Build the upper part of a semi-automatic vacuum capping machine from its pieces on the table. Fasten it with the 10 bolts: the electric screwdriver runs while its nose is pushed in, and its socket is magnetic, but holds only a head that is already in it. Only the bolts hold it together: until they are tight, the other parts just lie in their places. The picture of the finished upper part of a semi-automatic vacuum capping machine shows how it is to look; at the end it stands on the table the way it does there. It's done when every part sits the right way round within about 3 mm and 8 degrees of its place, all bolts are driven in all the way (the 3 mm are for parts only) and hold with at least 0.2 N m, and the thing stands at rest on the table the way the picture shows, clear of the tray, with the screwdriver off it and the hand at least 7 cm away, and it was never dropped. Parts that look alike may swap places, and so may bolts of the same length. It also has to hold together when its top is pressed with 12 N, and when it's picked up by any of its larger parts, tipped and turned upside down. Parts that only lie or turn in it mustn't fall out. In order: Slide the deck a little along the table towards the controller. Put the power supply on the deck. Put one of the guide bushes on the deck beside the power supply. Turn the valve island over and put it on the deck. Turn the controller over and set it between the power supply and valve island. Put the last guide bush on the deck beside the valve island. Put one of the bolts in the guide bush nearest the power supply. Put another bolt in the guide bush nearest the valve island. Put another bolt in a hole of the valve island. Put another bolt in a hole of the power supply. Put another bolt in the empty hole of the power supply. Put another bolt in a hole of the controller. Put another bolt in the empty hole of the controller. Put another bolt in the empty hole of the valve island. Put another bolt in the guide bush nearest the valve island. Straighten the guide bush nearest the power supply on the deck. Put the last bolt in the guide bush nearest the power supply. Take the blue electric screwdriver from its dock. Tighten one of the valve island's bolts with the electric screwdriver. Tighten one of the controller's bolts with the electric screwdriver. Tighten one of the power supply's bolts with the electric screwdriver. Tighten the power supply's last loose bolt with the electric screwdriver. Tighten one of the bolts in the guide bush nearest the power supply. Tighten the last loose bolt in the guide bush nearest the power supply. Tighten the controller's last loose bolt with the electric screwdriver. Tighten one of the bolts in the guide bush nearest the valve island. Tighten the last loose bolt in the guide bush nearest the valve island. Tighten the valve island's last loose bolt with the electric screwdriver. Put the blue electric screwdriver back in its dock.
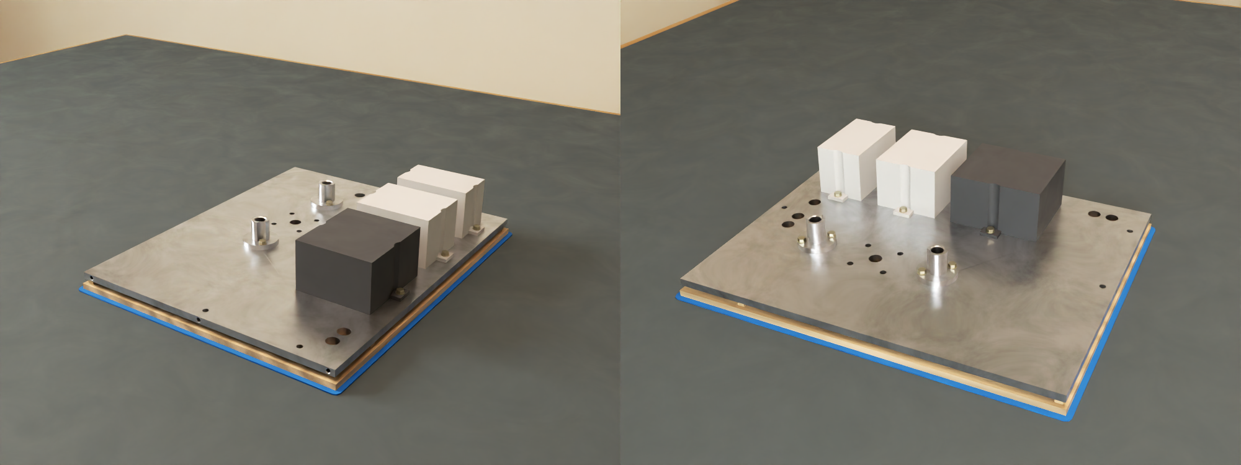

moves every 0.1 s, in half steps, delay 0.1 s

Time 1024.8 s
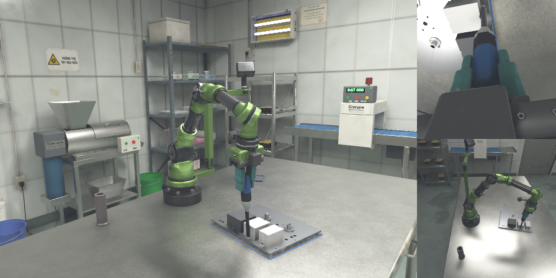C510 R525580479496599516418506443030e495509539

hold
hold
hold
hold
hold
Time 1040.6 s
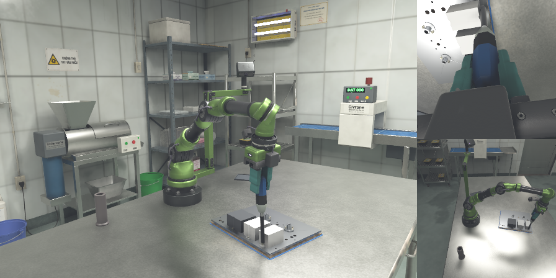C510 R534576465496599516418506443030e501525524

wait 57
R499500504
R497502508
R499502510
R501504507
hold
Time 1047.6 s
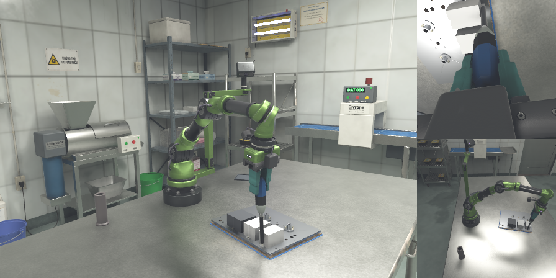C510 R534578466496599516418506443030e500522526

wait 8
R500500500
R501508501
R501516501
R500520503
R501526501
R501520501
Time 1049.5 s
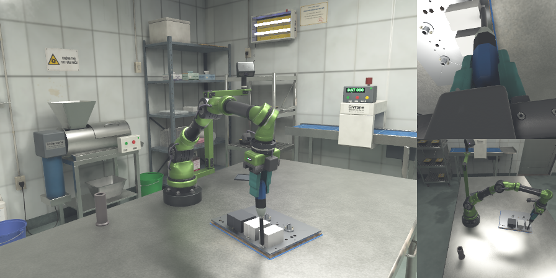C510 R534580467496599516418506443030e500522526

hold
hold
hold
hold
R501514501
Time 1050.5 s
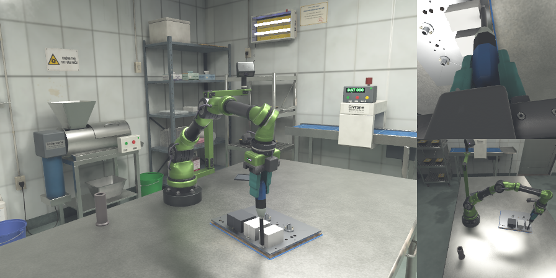C510 R534580467496599516418506443030e500522526

R500514500
hold
hold
hold
hold
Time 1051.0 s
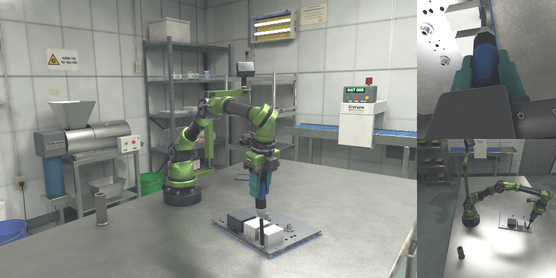C510 R534580467496599516418506443030e500522526

R501514501
hold
hold
R500514500
hold
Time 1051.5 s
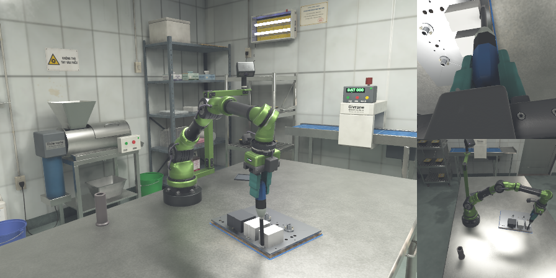C510 R534580467496599516418506443030e501522526

hold
R501514501
hold
hold
R500514500
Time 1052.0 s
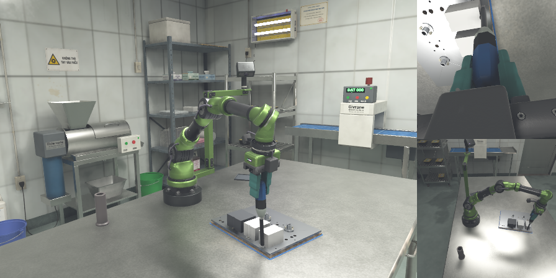C510 R534580467496599516418506443030e501522526

hold
hold
R501514501
hold
R501516501
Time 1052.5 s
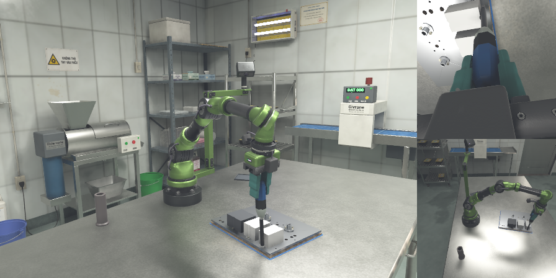C510 R534581467496599516418506443030e500522526

hold
R500514500
hold
hold
hold
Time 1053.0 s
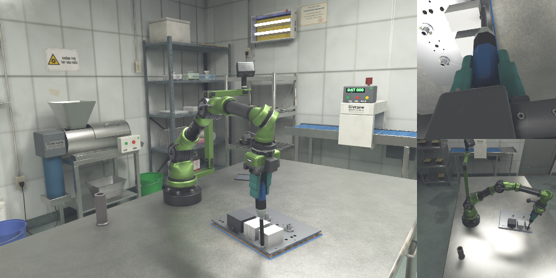C510 R534581467496599516418506443030e501522526

hold
hold
hold
hold
hold
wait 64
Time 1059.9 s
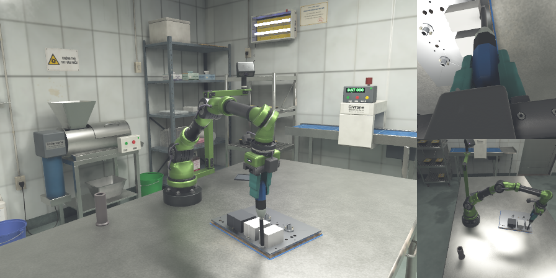C510 R534581467496599516418506443030e500522526

hold
hold
hold
hold
hold
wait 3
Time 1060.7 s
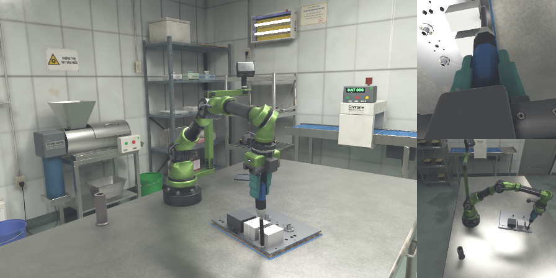C510 R534581467496599516418506443030e500522526

hold
hold
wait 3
R500508500
R500502500
R496492499
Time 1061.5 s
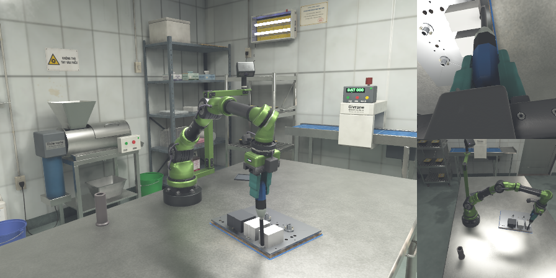C510 R534580467496599516418506443030e500522526

R493484496
R490474493499502501500
R490460490496502501500
R506454497494504500500
R523446506492508500500
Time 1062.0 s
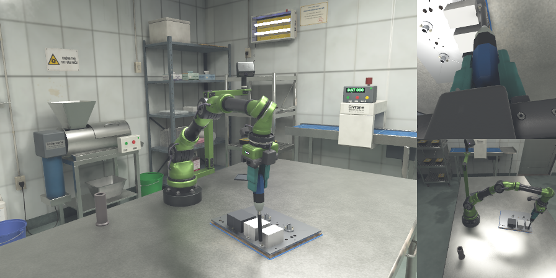C510 R532575465496599515418505443030e500522526

R544448521492512503500
R562458534494516506500
R576476545496518507500
R579492551499520507500
R568508548500520508500
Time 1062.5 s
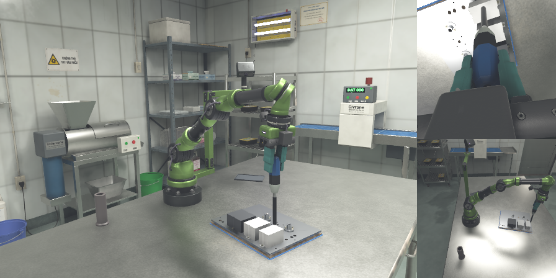C510 R547564473493599510411498455030e507524529

R552522541501518507500
R530534524500512506500
R508542509500506503500
R496540499
R493532496
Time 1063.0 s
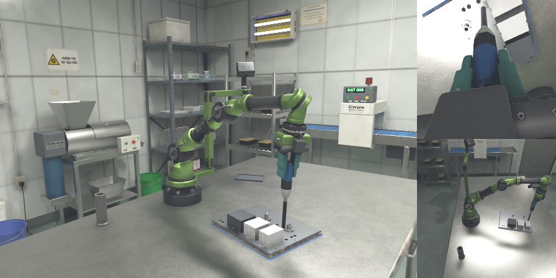C510 R556572480489599511406494466030e513527532

R493522496
R496510499
R499502499
hold
hold
hold
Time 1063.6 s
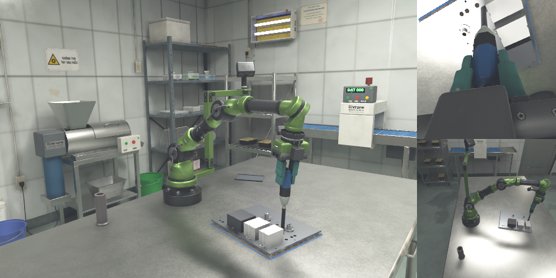C510 R555576479490599511406494466030e513525533

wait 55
R499498501
R497500503
R494502506
R490504507
R493504504500502500500
R496502501
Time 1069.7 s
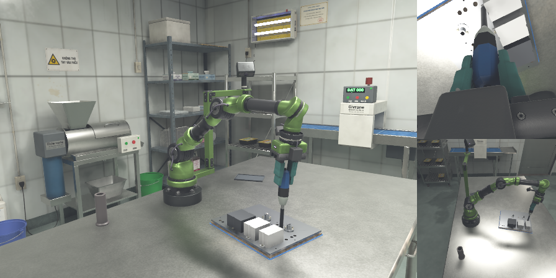C510 R554577480490599511406494466030e511523534

R497502500
hold
R500500500
hold
hold
hold
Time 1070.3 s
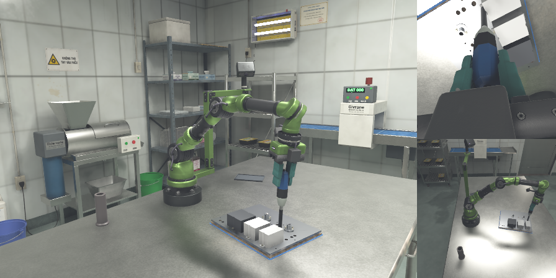C510 R553578480490599511406494467030e511522534

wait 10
R500500500
R499510499
R499518499
R499524499
R499522499
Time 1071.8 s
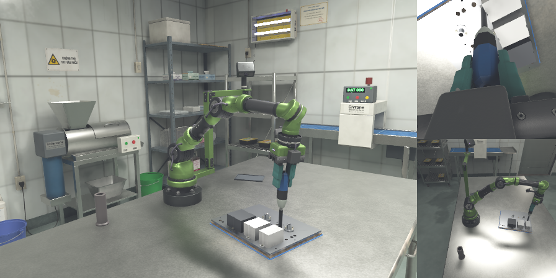C510 R553579480490599511406494467030e511522534

R499518499
R497516500
R499510499
hold
R500512500
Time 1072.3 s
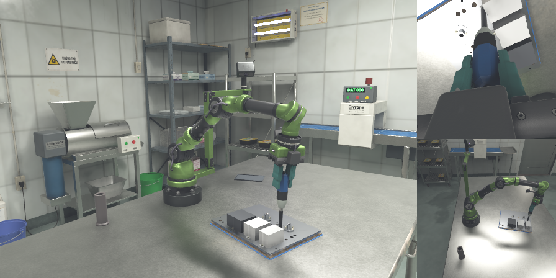C510 R553580480490599511406494467030e511522534

hold
R499514499
hold
hold
hold
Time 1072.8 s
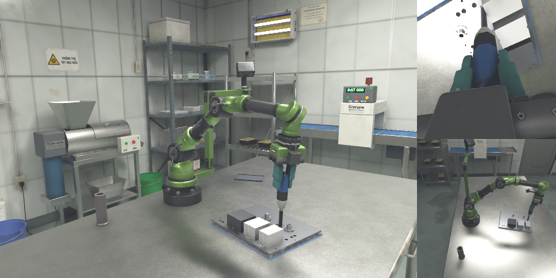C510 R553580480490599511406494467030e511522534

hold
hold
R497514500
hold
R499514499
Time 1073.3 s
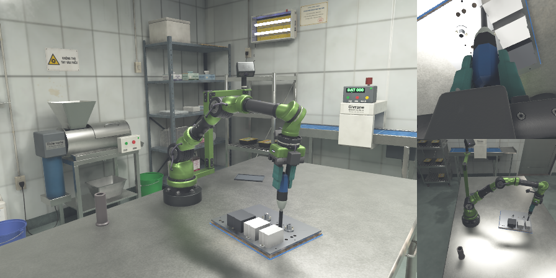C510 R553580480490599511406495467030e511522534

hold
R499514499
hold
hold
hold
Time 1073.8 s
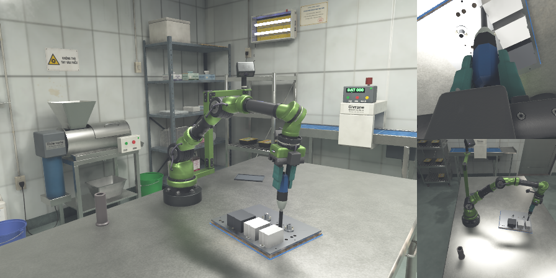C510 R553580480490599511406494467030e511522534

hold
R497514500
hold
R499514499
hold
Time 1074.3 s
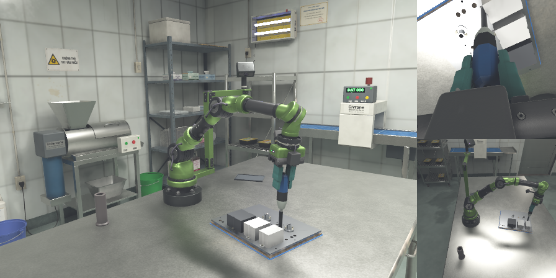C510 R553580480490599511406495467030e511522534

hold
R497514500
hold
hold
R499514499
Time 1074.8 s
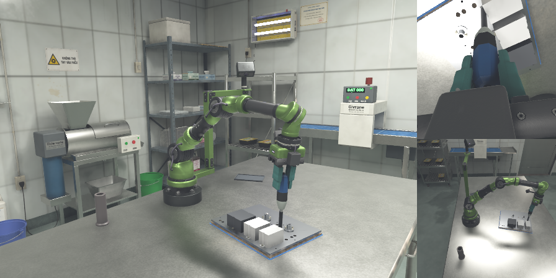C510 R553580480490599511406495466030e511522534

hold
hold
hold
hold
hold
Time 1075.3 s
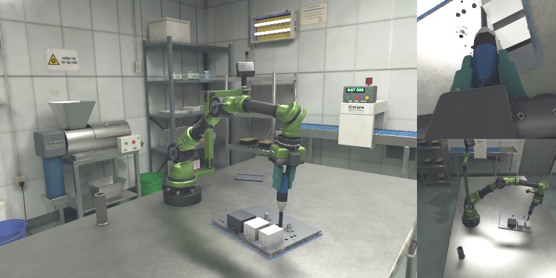C510 R553581480490599511406495467030e511522534

hold
hold
R499514499
hold
hold
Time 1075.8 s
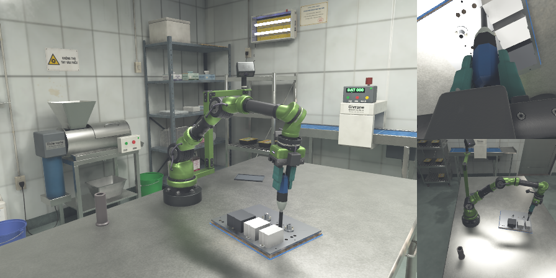C510 R553581480490599511406494467030e511522534

R497514500
hold
hold
hold
hold
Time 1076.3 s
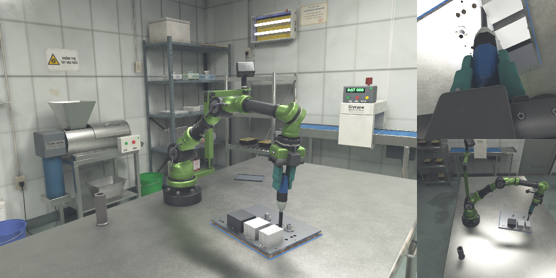C510 R553581480490599511406495467030e511522534

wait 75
R499512499
R500508500
R500504500
R504496504
R510490507500502500500
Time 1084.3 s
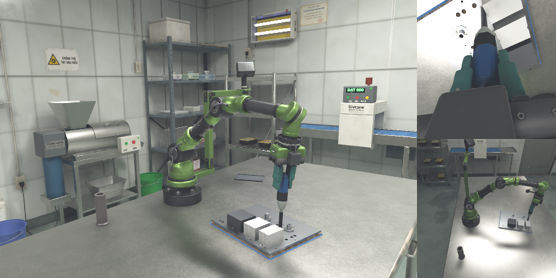C510 R554580480490599511406494467030e511522534

R524486518501508499500
R542476531504516496500
R554476540504522493500
R551484537503530497500
R542490531503526497500
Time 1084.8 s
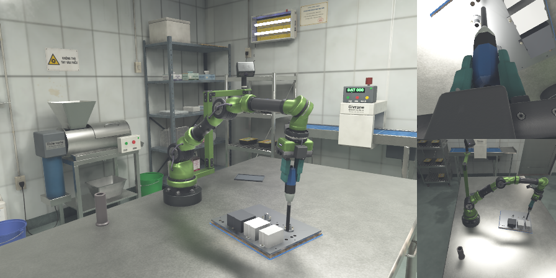C510 R561576485492599513403495477030e514524536

R527498521503518497500
R513500510501510499500
hold
R500500500
hold
hold
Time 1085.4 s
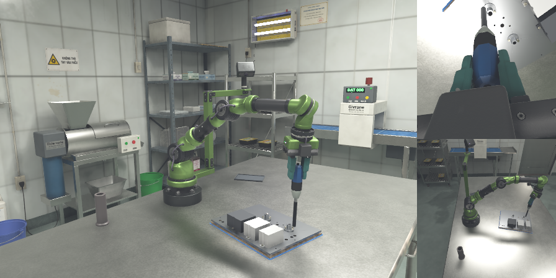C510 R567576490496599516400497491030e516525537

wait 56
R499498501
R499498504
R500500508
R499504513
R499504510
R499504507
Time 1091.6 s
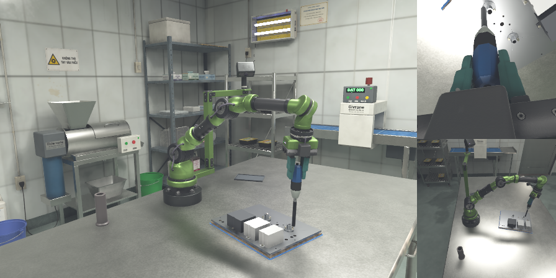C510 R567576492496599516400497491030e516523538

hold
R499502501
hold
hold
hold
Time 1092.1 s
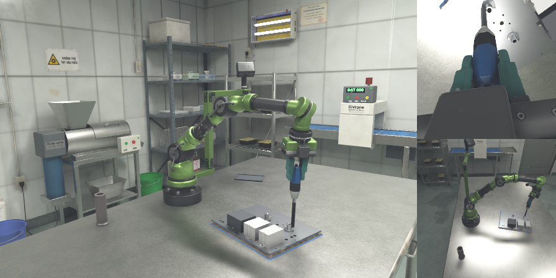C510 R567577493496599516400497491030e515522539

hold
hold
hold
hold
hold
